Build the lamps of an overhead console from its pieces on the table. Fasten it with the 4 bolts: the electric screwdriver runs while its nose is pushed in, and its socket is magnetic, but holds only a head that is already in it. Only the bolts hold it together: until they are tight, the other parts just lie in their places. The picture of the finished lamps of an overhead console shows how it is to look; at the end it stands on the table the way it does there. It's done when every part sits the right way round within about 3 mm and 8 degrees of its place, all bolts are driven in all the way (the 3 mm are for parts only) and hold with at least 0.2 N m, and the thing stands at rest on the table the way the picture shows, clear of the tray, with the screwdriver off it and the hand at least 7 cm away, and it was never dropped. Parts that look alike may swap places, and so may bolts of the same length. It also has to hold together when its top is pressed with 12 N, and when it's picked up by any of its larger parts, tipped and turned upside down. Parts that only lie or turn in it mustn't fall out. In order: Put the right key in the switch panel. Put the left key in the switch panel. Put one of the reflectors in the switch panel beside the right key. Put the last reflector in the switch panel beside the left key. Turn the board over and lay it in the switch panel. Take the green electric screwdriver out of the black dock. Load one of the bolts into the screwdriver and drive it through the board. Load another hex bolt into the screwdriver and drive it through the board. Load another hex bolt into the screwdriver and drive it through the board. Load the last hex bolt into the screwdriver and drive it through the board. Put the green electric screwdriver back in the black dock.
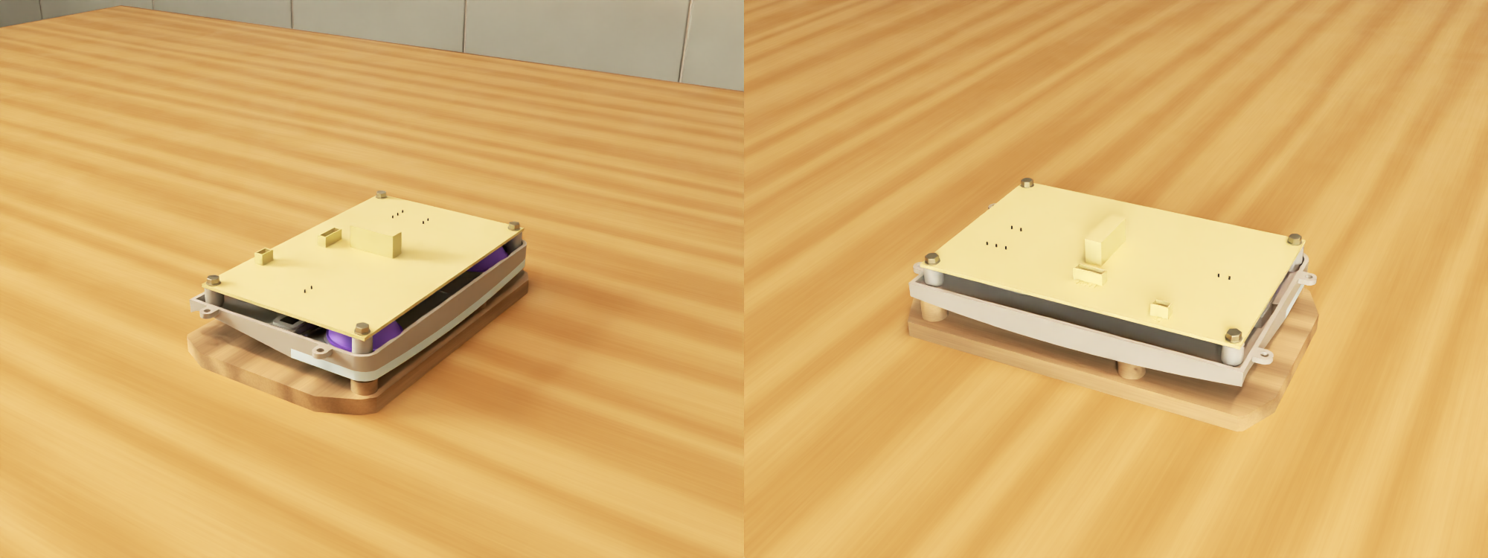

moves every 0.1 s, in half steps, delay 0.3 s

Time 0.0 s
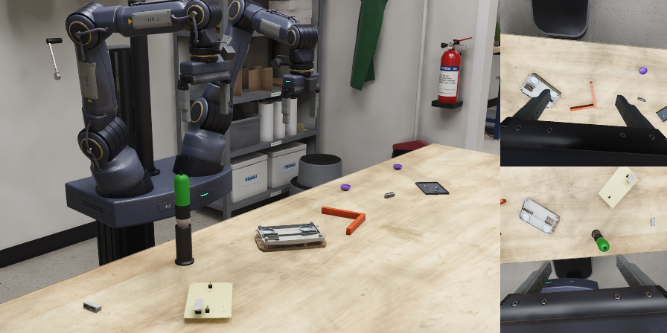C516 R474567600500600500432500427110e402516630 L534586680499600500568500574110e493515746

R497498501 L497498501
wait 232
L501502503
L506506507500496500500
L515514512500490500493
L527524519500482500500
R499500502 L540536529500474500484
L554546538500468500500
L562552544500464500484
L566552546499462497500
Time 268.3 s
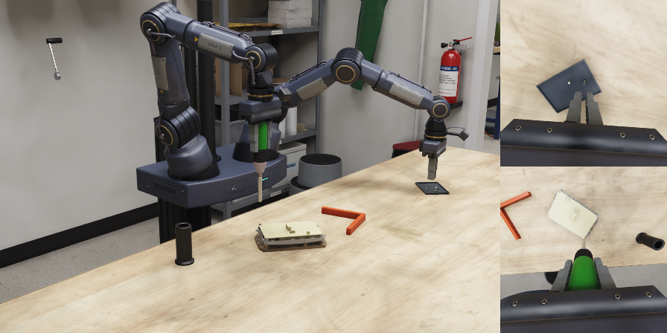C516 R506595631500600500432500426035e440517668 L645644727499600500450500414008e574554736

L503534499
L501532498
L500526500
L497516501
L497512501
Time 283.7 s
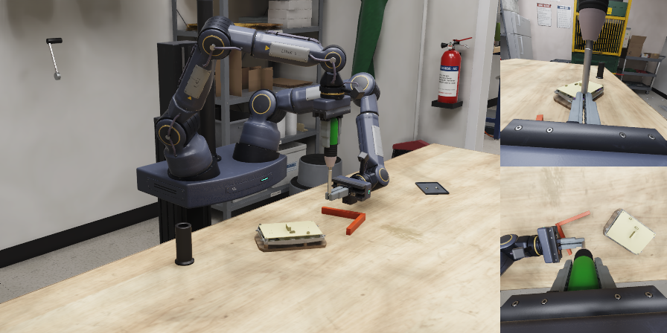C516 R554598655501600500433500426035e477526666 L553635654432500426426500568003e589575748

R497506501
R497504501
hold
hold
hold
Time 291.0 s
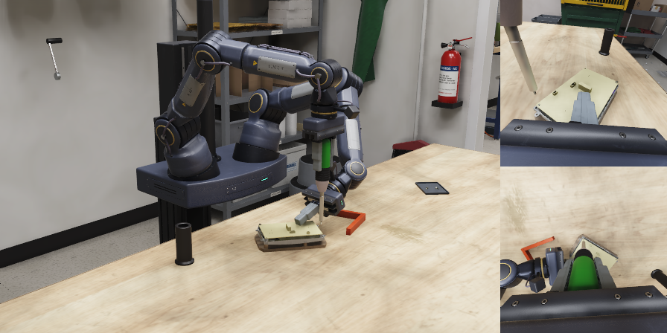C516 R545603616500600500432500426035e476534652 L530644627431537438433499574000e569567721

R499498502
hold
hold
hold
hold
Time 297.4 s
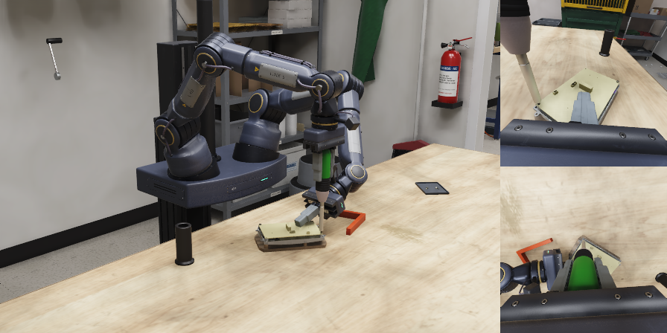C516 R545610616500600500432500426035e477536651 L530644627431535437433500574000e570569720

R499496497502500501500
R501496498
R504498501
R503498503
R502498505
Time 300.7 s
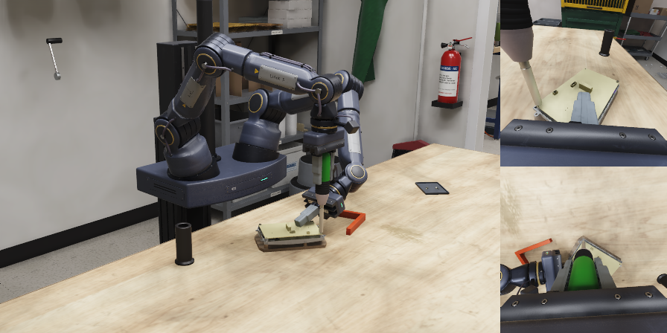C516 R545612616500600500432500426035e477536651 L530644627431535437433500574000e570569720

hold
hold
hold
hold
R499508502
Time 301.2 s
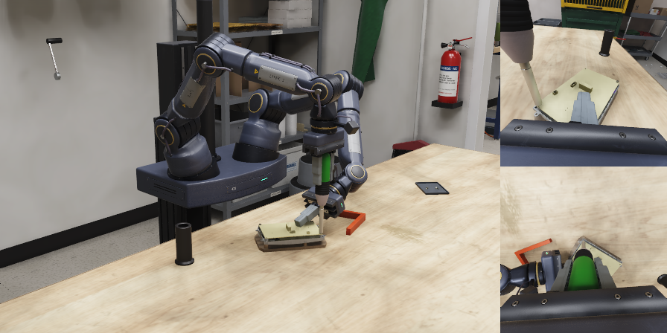C516 R545612616500600500432500426035e477536651 L530644627431535437433500574000e570569720

hold
hold
R499508502
hold
hold
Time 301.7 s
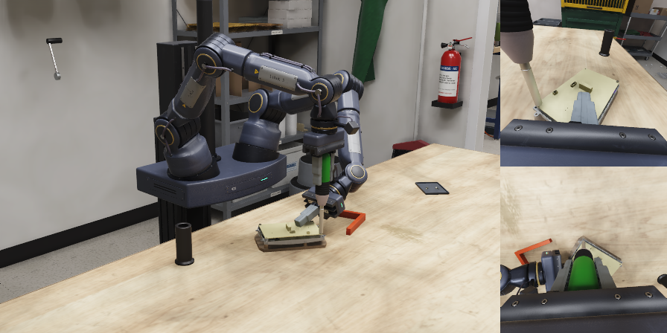C516 R545612616500600500432500426035e477536651 L530644627431535437433500574000e570569720

hold
hold
R497508501
hold
hold
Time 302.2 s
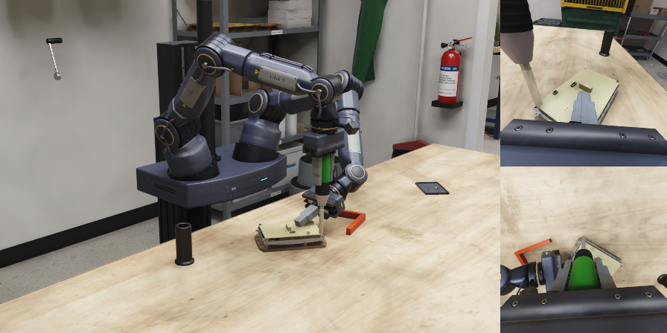C516 R545612616500600500432500426035e477536651 L530644627431535437433500574000e570569720

hold
R499508502
hold
hold
hold
hold
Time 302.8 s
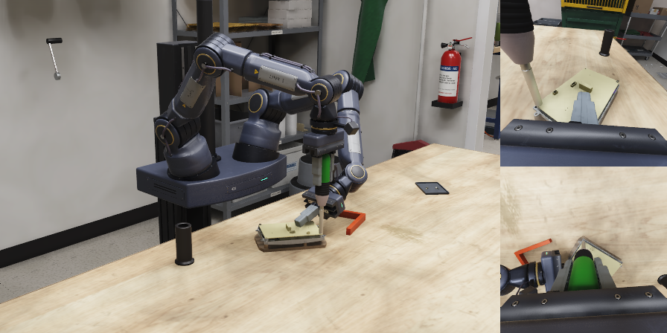C516 R545612616500600500433500426035e477536651 L530644627431535437433500574000e570569720

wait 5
R497510501
hold
R499508502
hold
hold
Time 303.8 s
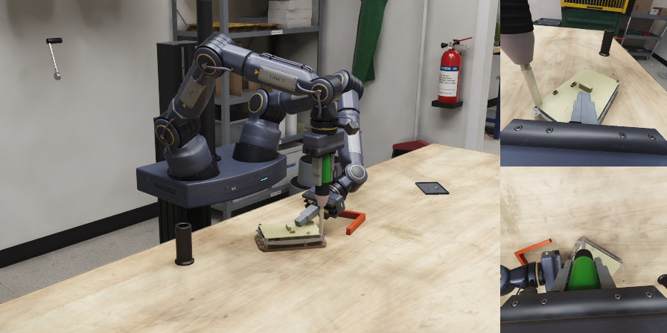C516 R545613616500600500432500426035e477536651 L530644627431535437433500574000e570569720

hold
hold
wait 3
Re523490529
hold
hold
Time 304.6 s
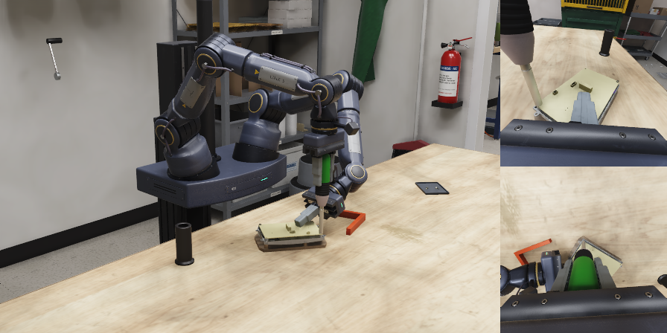C516 R545613616500600500432500426035e477536651 L530644627431535437433500574000e570569720

R499508502
hold
hold
hold
hold
hold
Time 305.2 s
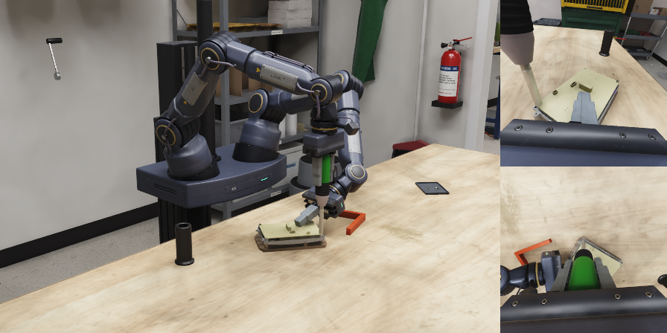C516 R545613616500600500432500426035e480535655 L530644627431535437433500574000e570569720

R499504502
R499496502
R499486502
R499480504
R499466504
R499452504
R497446501 L498510506
R497442501 L499498504
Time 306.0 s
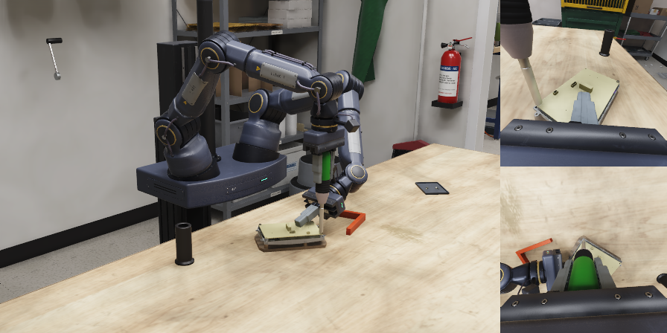C516 R545610616500600500432500426035e479534655 L530644627431535437433500574000e570569720

R497446501 L500480504
R499458502 L505454509501502496500
R499472502 L518444520501504492500
L543466543501510481500
R499496502 L568490561500514474500
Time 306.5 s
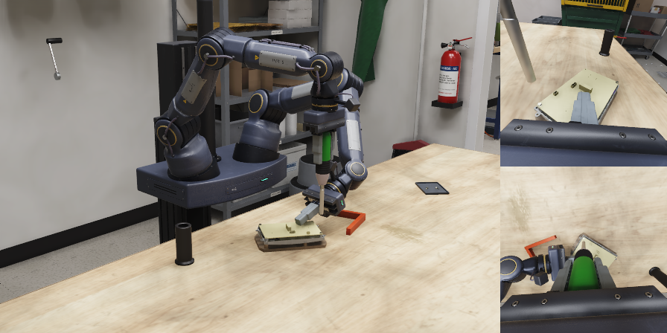C516 R545597616500600501432501426035e478532657 L531642627431537438433499574000e570567721

L582504571499516470500
L587508573500518468500
L583508572500518468500
L584508570499518470500
L583508572499518470500
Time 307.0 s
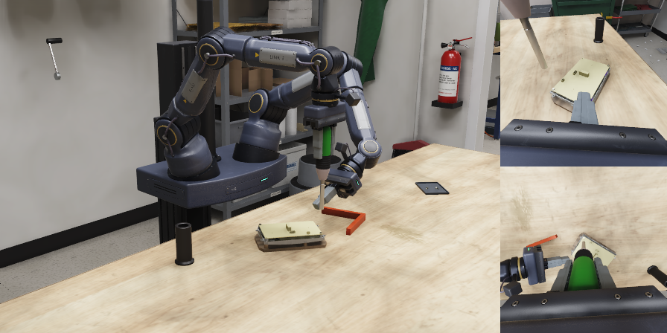C516 R545595616500600500432501426035e478532657 L545637640434550444441512580000e570555729

L585506573500518468500
L585506573502518468500
L584506570501518470500
R497496501 L584508570501518470500
L587506573501520470500
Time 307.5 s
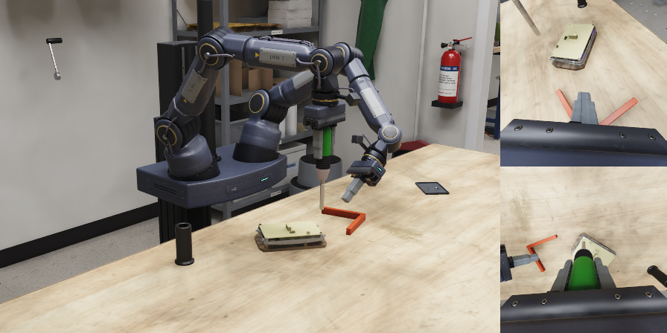C516 R545595616500600500432501426035e478532657 L567639658442567454460526588000e571549737

L587506573503522471500
L587506573505522472500
L583504572504522474500
L583504572506522474507
L583504572508522475500
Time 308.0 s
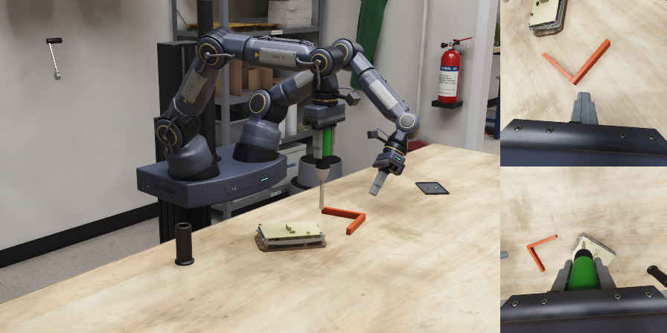C516 R545595616500600500432500426035e478532657 L590640677454581464484532593000e573546744

L583506572508524475500
L584504570509526478500
L584504570509526478504
L585504573509526478500
L583504574509524478503
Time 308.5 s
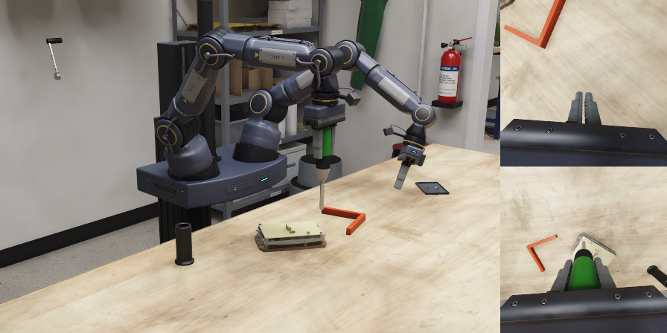C516 R545595616500600500432500426035e478532657 L612642695467591476510528595004e576547748

L583504572510526476500
L586502571511526477500
L584502570511526478500
L584502570509524478500
L571502560508522480500
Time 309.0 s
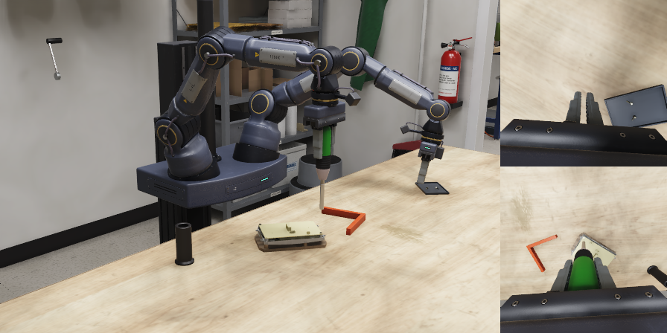C516 R545595616500600500432500426035e478532657 L634643713482598490537516592008e580552751

L558500549507518483505
L541498533504512489500
L524498520503506493500
hold
L499498502
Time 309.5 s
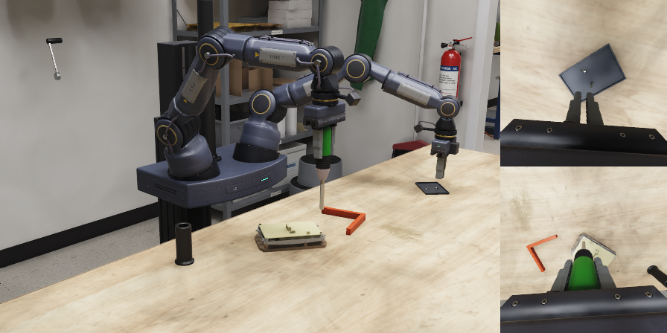C516 R545595616500600500432500426035e478532657 L653644728497600499555502583008e585558754

L497498501500500500497
hold
hold
hold
hold
hold
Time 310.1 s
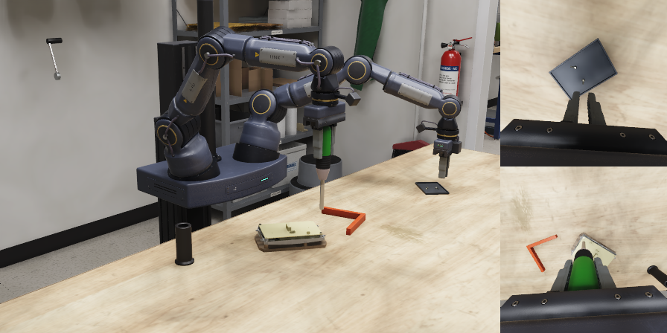C516 R545595616500600500432500426035e478532657 L655644730499600500557500582010e585559755

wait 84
L496500500
L492506503
L488514508
L482526512
L478536513
L482534508
L490528504
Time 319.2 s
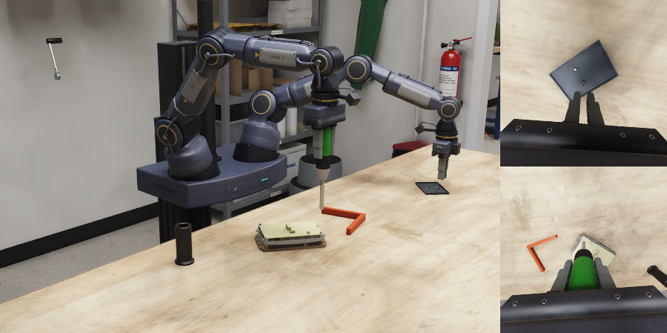C516 R545595616500600500432500426035e478532657 L654646731499600500557500582010e585558755

L497520503
L497514501498500499500
L498508499
L497504501
hold
